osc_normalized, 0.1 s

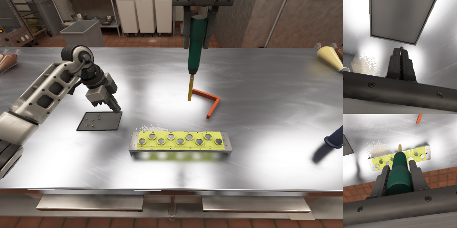R 484 -56 307, 2 1 -100, 0 -100 -1, 34. L 533 203 51, 4 -25 -97, 100 3 4, 2. Base. Head 0 45. Camera 122 0 435, 71 0 -71, 0 -100 0

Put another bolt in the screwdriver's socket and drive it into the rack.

[0.000, 0.000, 0.000, 0.000, 0.000, 0.000, 0.55, -0.014, -0.049, 0.007, -0.068, -0.074, -0.206, 0.92, 0.000, 0.000, 0.000, 0.000, 0.000]
